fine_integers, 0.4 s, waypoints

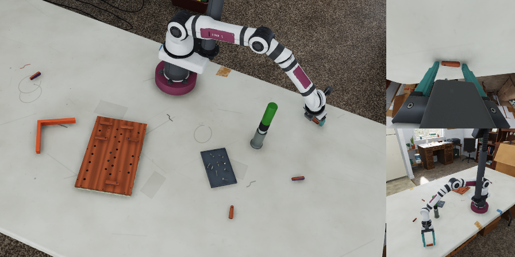R -55 582 15, -45 22 -87, -45 -89 0, 58. Camera 1062 356 1255, -56 -13 -82, -37 92 11
-5521,58225,1485,-28468,6709,7630,5838

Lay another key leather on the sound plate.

-5521,58222,1477,-28464,6708,7620,3595
